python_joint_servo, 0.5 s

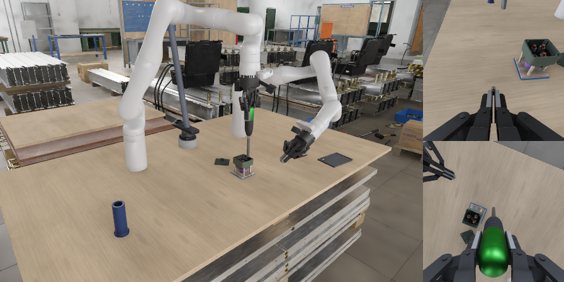R joints 43 26 20 73 -10 80 -4, 488 -59 315, 3 5 -100, 34 -94 -3, 32. L joints -34 70 -53 88 -7 49 104, 538 131 91, -15 -81 -57, -99 15 4, 2. Camera 1219 -855 645, -71 59 -38, 64 77 1
right.servo_j([0.752, 0.449, 0.340, 1.274, -0.179, 1.399, -0.071])
right.gripper.move(0.032)
left.servo_j([-0.587, 1.221, -0.928, 1.545, -0.116, 0.856, 1.823])
left.gripper.move(0.002)

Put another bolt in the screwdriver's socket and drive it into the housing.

right.servo_j([0.597, 0.373, 0.279, 1.523, -0.396, 1.114, 0.155])
right.gripper.move(0.023)
left.servo_j([-0.542, 1.409, -1.051, 1.604, -0.174, 0.704, 1.926])
left.gripper.move(0.000)
